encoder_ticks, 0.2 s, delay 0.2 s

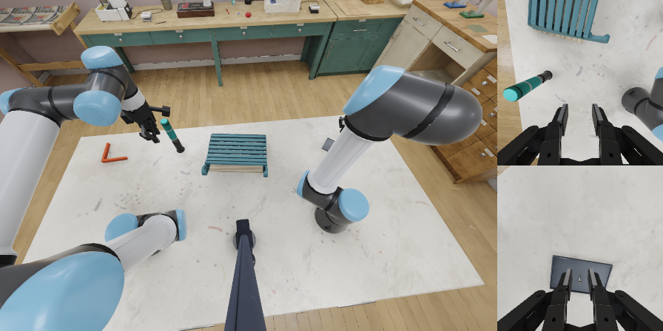R joints -41 7 121 128 90 -11, 494 -621 101, 0 -1 -100, -50 -87 1, 24. L joints -3 -25 112 87 90 93, 379 301 330, 0 0 -100, -100 -10 0, 36. Camera -94 -7 847, 49 -6 -87, -11 -99 0
1583,2130,3428,3509,3075,1923,24,2019,1768,3317,3034,3072,3105,36

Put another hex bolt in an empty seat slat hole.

1576,2106,3470,3533,3070,1932,24,2018,1768,3317,3034,3072,3105,36
